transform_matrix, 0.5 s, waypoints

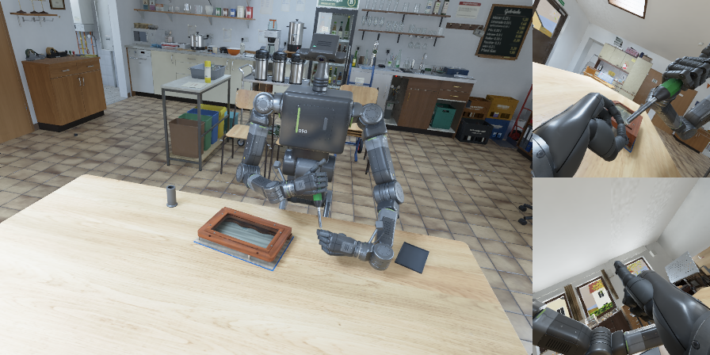R 311 106 271, -50 86 9, 71 36 60, 0, tips 66 95 79, 23 37 65, 5 32 60, -11 30 59, -28 35 68. L 420 98 96, -63 -75 -21, -66 66 -36, 0, tips 18 -41 106, 19 -53 107, 7 -45 63, -10 -43 56, -22 -42 51. Base. Camera 1392 79 779, -87 -17 -45, -23 97 7
right matrix: -0.487 0.714 -0.504 0.311 -0.364 0.358 0.860 0.106 0.794 0.602 0.086 0.271; gripper: 0.000; thumb: 0.066 0.095 0.079; index: 0.023 0.037 0.065; middle: 0.005 0.032 0.060; ring: -0.011 0.030 0.059; little: -0.028 0.035 0.068
left matrix: -0.411 -0.657 -0.632 0.420 0.091 0.660 -0.745 0.098 0.907 -0.364 -0.211 0.096; gripper: 0.000; thumb: 0.018 -0.041 0.106; index: 0.019 -0.053 0.107; middle: 0.007 -0.045 0.063; ring: -0.010 -0.043 0.056; little: -0.022 -0.042 0.051
base: 0.000 0.000 0.000

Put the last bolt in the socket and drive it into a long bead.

right matrix: -0.486 0.714 -0.504 0.310 -0.364 0.359 0.860 0.106 0.795 0.601 0.085 0.271; thumb: 0.064 0.096 0.080; index: 0.023 0.038 0.062; middle: 0.005 0.037 0.056; ring: -0.012 0.033 0.055; little: -0.027 0.036 0.064
left matrix: -0.444 -0.716 -0.538 0.418 0.089 0.562 -0.822 0.098 0.891 -0.413 -0.186 0.095; thumb: 0.018 -0.046 0.103; index: 0.021 -0.047 0.103; ring: -0.011 -0.043 0.056; little: -0.021 -0.041 0.052
